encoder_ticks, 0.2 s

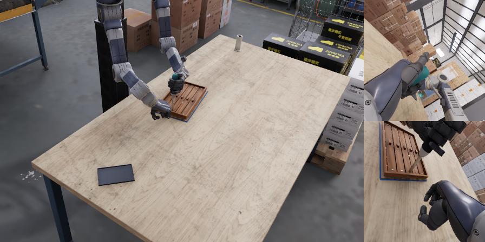R joints 32 40 1 61 37 -101 -87, 519 -358 63, 0 0 -100, 48 88 0, 4, tips 18 33 106, 18 61 108, 6 44 75, -10 40 66, -21 39 60. L joints -32 31 -9 50 134 -39 -33, 479 -268 216, -29 -92 26, -96 27 -9, 0, tips 65 -96 78, 21 -38 83, 5 -30 71, -10 -28 65, -29 -47 75. Torso joints 575. Base. Camera 1277 -1450 1115, -40 68 -62, 83 55 7
2412,2508,2062,2739,2469,893,1059,4,18,33,106,18,61,108,6,44,75,-10,40,66,-21,39,60,1682,2398,1947,2619,3576,1607,1671,0,65,-96,78,21,-38,83,5,-30,71,-10,-28,65,-29,-47,75,575,0,0,2048

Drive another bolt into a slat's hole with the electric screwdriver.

2412,2508,2062,2738,2469,894,1058,4,17,34,106,18,60,108,6,44,75,-10,40,66,-21,39,60,1680,2397,1951,2610,3580,1602,1665,0,65,-95,80,22,-39,77,5,-32,66,-11,-30,62,-29,-47,74,575,0,0,2048
